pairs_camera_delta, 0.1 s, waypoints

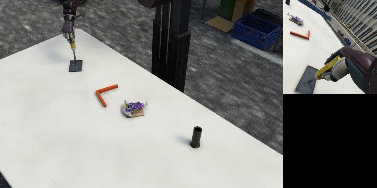R -409 -315 1834, 5 82 57, -13 57 -81, 21, tips 13 13 105, 20 45 105, 5 47 105, -8 36 47, -18 35 42. Base. Camera 1164, 1 -75 -66

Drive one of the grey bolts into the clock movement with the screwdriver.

position x=+0 y=-1 z=-1 rotation rx=+0.6 ry=-0.4 rz=+0.3 grip=-14 thumb thumb_x=+0 thumb_y=+13 thumb_z=-2 index index_x=-1 index_y=-5 index_z=-2 middle middle_x=+0 middle_y=-8 middle_z=-4 ring ring_x=+0 ring_y=+0 ring_z=+0 little little_x=+0 little_y=-1 little_z=+1
